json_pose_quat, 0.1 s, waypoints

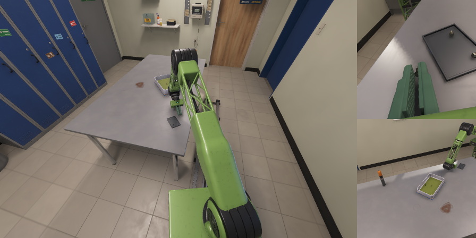R 758 124 21, -87 -19 -46, -21 98 0, 8. Base. Head -4 46. Camera 20 189 745, 69 -5 -72, -7 -100 0
{"arm": {"position": [0.758, 0.124, 0.021], "rotation": [0.515, 0.091, -0.851, 0.054], "gripper": 0.008}, "base": [0.000, 0.000, 0.000], "head": [-0.069, 0.803]}

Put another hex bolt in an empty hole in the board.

{"arm": {"position": [0.769, 0.126, 0.024], "rotation": [0.497, 0.121, -0.856, 0.071], "gripper": 0.000}, "base": [0.000, 0.000, -0.001]}
